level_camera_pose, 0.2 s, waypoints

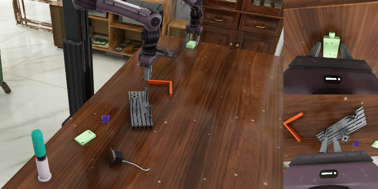R 59 700 1242, 0 100 0, -36 0 -93, 16. L 402 843 2033, 0 100 0, 87 0 -50, 65. Base. Camera 873, 2 54 84, 100 -4 0
R515675560500600500464500407016 L601711758500600500587500450065 B500500500

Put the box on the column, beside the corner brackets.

L601713758500600500587500450065
